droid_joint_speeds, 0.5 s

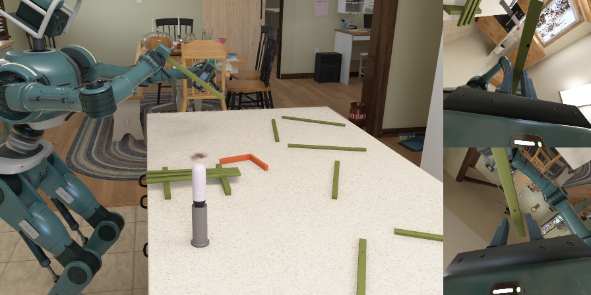R joints 92 21 -81 101 -39 13 -102, 415 173 378, 0 100 0, -57 0 -82, 36. L joints 68 49 -59 69 -21 75 -136, 546 188 284, 0 -100 0, 57 0 82, 17. Torso joints 301. Base. Camera 794 -1459 622, -9 94 -34, 99 10 0

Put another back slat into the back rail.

[0.00, -0.01, 0.00, 0.00, 0.00, 0.00, 0.00, 0.99, 0.00, 0.00, 0.00, 0.00, 0.00, 0.00, 0.00, 1.00, 0.000, 0.000, 0.000, 0.000]
